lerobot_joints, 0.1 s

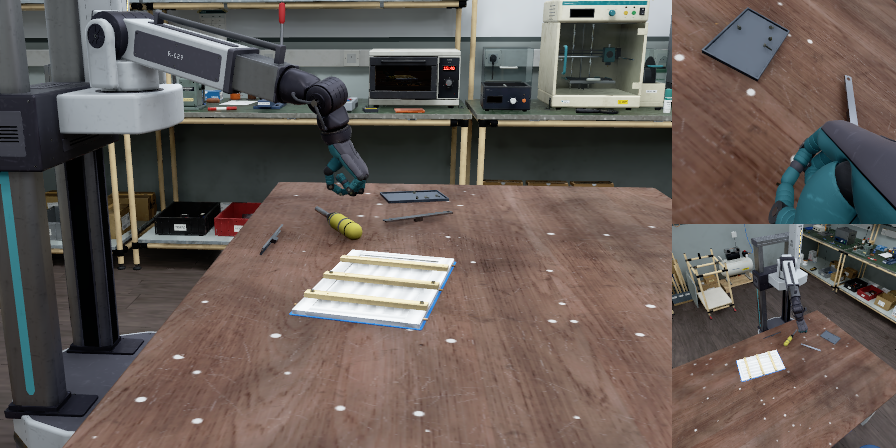R joints 26 78 95 14 -71 -32, 573 -197 801, -41 10 -91, 91 11 -40, 0, tips 18 43 102, 20 54 102, 7 33 72, -8 29 65, -17 31 58. Torso joints 645. Base. Camera 702 -1774 1165, -8 96 -26, 100 8 0
{"j1.pos": 25.8, "j2.pos": 78.0, "j3.pos": 95.1, "j4.pos": 14.1, "j5.pos": -70.8, "j6.pos": -32.4, "grip.pos": 0, "thumb_x.pos": 18.2, "thumb_y.pos": 43.3, "thumb_z.pos": 102.5, "index_x.pos": 19.5, "index_y.pos": 54.4, "index_z.pos": 102.3, "middle_x.pos": 7.0, "middle_y.pos": 32.6, "middle_z.pos": 72.0, "ring_x.pos": -7.8, "ring_y.pos": 29.1, "ring_z.pos": 64.8, "little_x.pos": -17.1, "little_y.pos": 31.1, "little_z.pos": 57.9, "t1.pos": 645.0, "forward.pos": 0.0, "left.pos": 0.0, "turn_left.pos": 0.0}

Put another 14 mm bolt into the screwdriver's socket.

{"j1.pos": 27.6, "j2.pos": 78.0, "j3.pos": 103.9, "j4.pos": 14.7, "j5.pos": -75.1, "j6.pos": -42.1, "grip.pos": 0, "thumb_x.pos": 18.4, "thumb_y.pos": 46.0, "thumb_z.pos": 101.3, "index_x.pos": 19.5, "index_y.pos": 52.4, "index_z.pos": 101.0, "middle_x.pos": 6.9, "middle_y.pos": 32.7, "middle_z.pos": 71.4, "ring_x.pos": -8.6, "ring_y.pos": 29.4, "ring_z.pos": 63.1, "little_x.pos": -16.8, "little_y.pos": 31.2, "little_z.pos": 59.3, "t1.pos": 645.0, "forward.pos": 0.1, "left.pos": 0.2, "turn_left.pos": 0.0}
